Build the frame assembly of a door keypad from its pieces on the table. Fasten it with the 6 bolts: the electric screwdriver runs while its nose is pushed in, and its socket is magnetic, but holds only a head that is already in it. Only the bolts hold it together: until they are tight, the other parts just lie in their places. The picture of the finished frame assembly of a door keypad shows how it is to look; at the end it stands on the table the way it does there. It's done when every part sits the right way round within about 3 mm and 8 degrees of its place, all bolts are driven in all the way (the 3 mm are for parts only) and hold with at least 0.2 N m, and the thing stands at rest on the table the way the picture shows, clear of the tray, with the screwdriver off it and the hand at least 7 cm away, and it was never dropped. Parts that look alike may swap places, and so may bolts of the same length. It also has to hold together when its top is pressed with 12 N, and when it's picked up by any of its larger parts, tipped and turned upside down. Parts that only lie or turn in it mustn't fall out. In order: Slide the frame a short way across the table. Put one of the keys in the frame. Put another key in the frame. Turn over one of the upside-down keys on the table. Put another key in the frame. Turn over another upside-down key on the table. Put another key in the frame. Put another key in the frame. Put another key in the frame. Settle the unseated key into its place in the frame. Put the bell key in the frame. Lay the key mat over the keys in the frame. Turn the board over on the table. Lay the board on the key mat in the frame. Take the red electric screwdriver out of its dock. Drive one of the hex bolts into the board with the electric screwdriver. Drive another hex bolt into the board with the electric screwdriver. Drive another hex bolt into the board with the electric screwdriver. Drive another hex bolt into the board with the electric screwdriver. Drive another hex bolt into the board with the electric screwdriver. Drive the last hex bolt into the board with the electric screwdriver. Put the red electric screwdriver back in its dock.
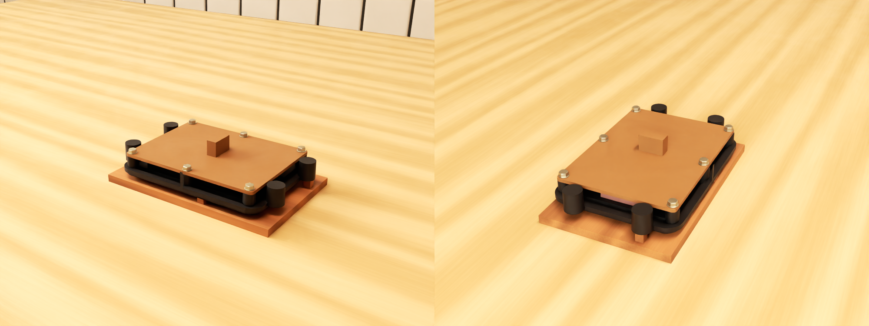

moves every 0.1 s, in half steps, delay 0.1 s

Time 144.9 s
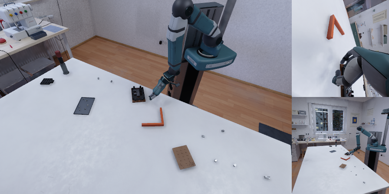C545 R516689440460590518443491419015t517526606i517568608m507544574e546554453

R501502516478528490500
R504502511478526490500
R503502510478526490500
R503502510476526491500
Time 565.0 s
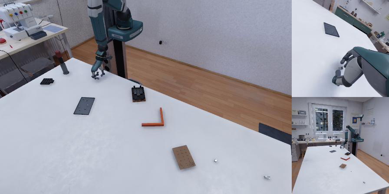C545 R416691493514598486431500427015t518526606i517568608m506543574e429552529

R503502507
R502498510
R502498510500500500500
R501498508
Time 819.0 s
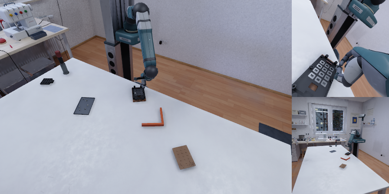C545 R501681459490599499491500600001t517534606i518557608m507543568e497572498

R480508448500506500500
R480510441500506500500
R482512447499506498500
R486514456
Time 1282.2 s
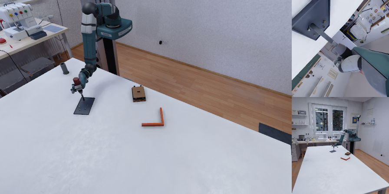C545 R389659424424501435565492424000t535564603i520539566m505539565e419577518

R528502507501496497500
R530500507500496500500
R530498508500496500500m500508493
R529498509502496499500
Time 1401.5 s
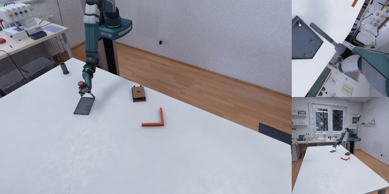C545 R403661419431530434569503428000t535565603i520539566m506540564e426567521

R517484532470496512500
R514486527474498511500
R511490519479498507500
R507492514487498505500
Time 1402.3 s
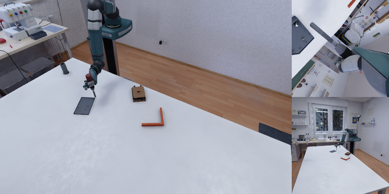C545 R408655427431502428572491431000t535565603i520539566m506540564e427571519

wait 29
Ri501509492
R497500499
R484502497500502500500
R472506497500504500500
R465508495500506500500
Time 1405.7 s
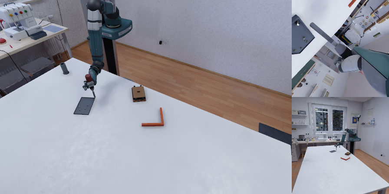C545 R407656427430502428571491431000t535565603i520539566m506540564e427572519

R466510495501506502500m499508495
R480514498
R492518501
R496516501
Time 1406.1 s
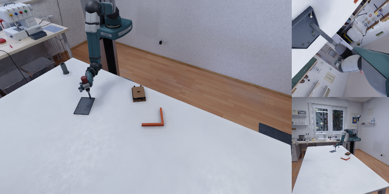C545 R400658426428501431569492428000t535565603i520539566m505540565e424575518

R498514501m501508494
R501512502
R501512502
R500510500500500500500
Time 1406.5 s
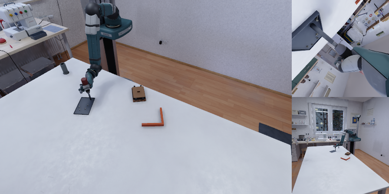C545 R400661426428501431569491428000t535565603i520539566m505540565e423578517

R500506500
R501498502
R501488502
R498482501502500499500m501508493
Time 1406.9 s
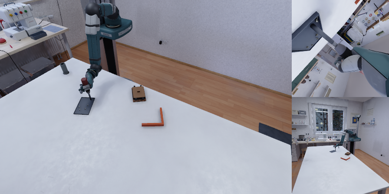C545 R400661426428502431569491428000t535565603i520539566m505540565e423577517

R494478496505500496500
R488490489511502490500
R481504483517504483500
R476514479523504479500m500508494
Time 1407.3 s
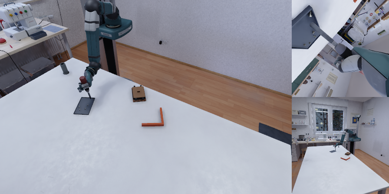C545 R399658425428507431568492427000t535565603i520539565m506540564e423573519

R475518477526506476500
R478520480526506476500
R479520482526508476500
R479522482527508474500i502509492
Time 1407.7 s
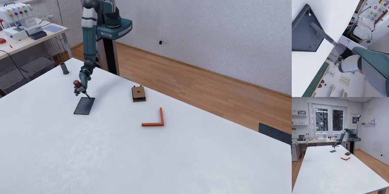C545 R393663420428530438564494423000t535565603i520539566m506539564e421571520

R480522486527510474500
R482524489526510476500
R482526491526512476500
R483528493526512476500
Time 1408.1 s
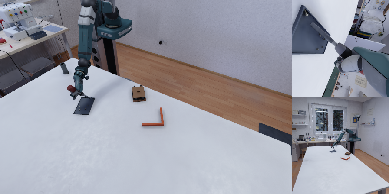C545 R388670418431553451558499418000t535565603i521539565m506539564e419571521

R484528497526512476500i501509492
R485526499524514477500
R487526500524514479500
R491524503521512482500
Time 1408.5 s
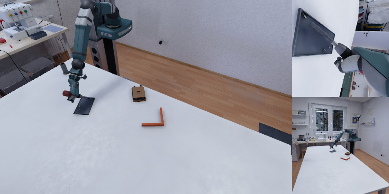C545 R384677417438572469549506413000t535565603i520539566m506539564e416575520

R495520504516510486500
R504516505509506490500
R508516506
R508508504501500497500i501509492m500509495
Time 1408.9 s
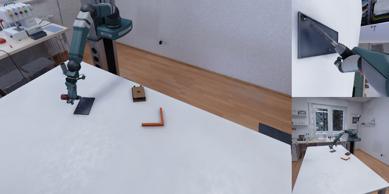C545 R382683419444581483544512411000t535565603i520539566m506539564e415580519

hold
hold
hold
hold
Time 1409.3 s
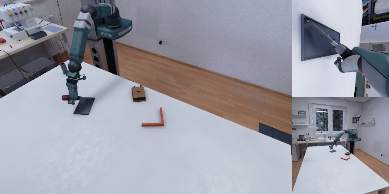C545 R383684419444581484544512411000t535565603i520539566m505540564e415580518

hold
hold
hold
hold
hold
hold
hold
hold
hold
hold
Rm500508494
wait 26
R506498498502498499500m501508495
R509500495503494501500
R511500490503492503500
R511500490505492502500
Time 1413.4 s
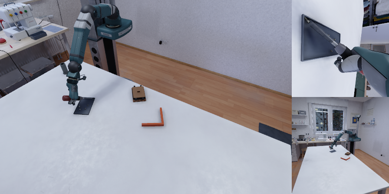C545 R384684419443581483546514412000t535565603i520539566m506540564e415581518

R511500494505494502500
R508500497
R507502502m500508495
R507502502
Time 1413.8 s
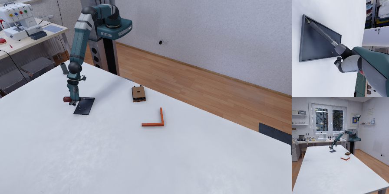C545 R385685417443580483549517414000t535565603i520539566m506540564e416583517

R507500502
R505502502i501509491
R505502502
R505502502m500508494
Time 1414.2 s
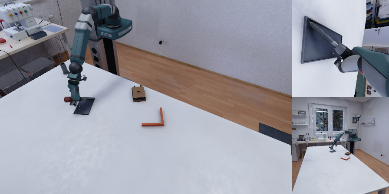C545 R386686418443580483549517414000t535565603i520539565m506540564e416583517

hold
hold
R499502504497502499500
R496502512494506496500
R493500517494508494500
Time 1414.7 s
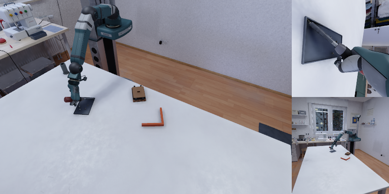C545 R385686418443581483547515413000t535565603i520539565m505540564e416582517

R491502518492510494500
R489504518492510494500
R491502518492510494500
R493502517490510495500
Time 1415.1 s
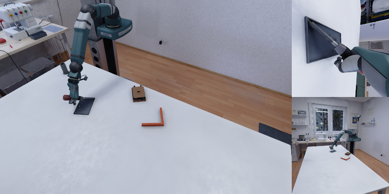C545 R383686422446582483541508409000t535565603i520539565m505540564e415580519

R494502519487510494500
R496502518490510495500
R496502518490508495500
R498502518488508496500i502509492
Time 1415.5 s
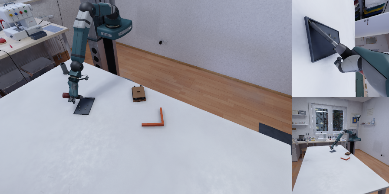C545 R382687425448583481533499406000t535565603i520539565m505540564e414577520

R498502518486508496500
R498502513489506498500
hold
R501500504
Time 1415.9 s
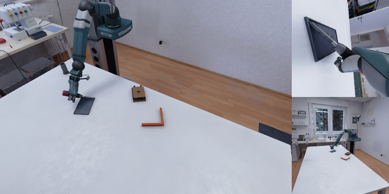C545 R381687427450583477528490404000t535565603i521539565m505540564e413576520

R501498504i501509492
R501498502
R501496502
hold
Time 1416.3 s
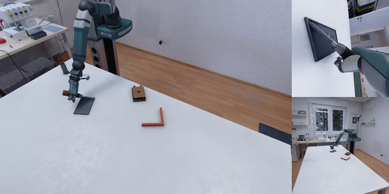C545 R381686427450583477528490404000t535565603i520539566m505540564e413576520

R503496501
R502494499
R500494500
R497494499
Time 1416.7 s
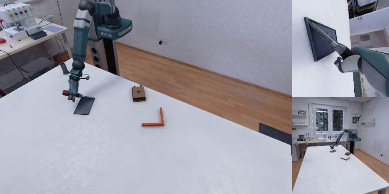C545 R381686428449583477528490405000t535565603i520539566m505540564e413575521

R497494499
R496494499
R496492499
R497486497
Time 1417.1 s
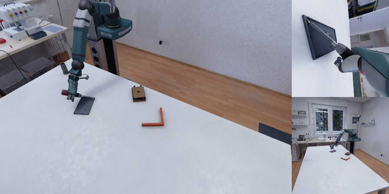C545 R380685427449583477528490404000t535565603i520539566m505540564e413575521

R501480496497498503500
R507474495494494508500
R515472495490490514500
R520470491488486519500
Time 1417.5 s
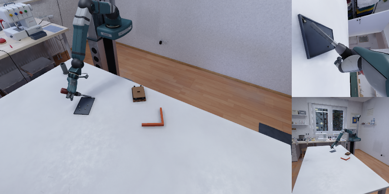C545 R380680426446579472531489406000t535565603i520539566m505540564e413573522

R525470491486484522500
R527468493485484524500
R530468494485484524500
R531468498485486524500
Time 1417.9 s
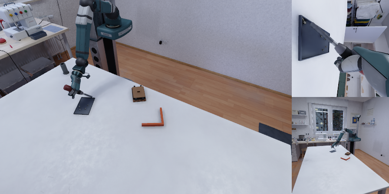C545 R385673424437565458545486412000t535565603i520539566m505540564e416570522

R532470501483486525500
R535472503483486525500
R534472505483488525500
R534472507483488525500m500509495
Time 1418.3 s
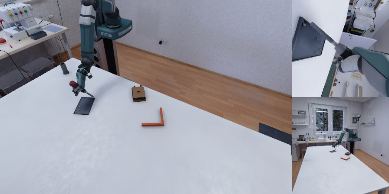C545 R392666424431546444556485419000t535565603i520539566m505540564e419568522

R536474511484488527500
R534476512484490527500
R534478512483492525500
R536482513483492525500
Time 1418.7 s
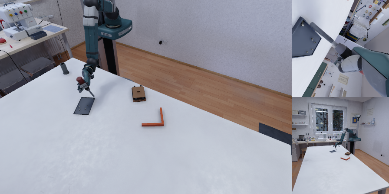C545 R399660425429524434566487426000t535565603i520539566m505540564e423568521

R534486513483494523500
R528488514486494520500
R524490513488496515500
R514492510493498509500
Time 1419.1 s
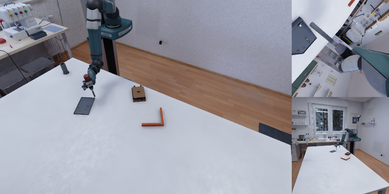C545 R406656428430505429571490430000t535565603i520539566m505540564e426570520

R506496504
hold
R500500500500500500500
Rm500508494
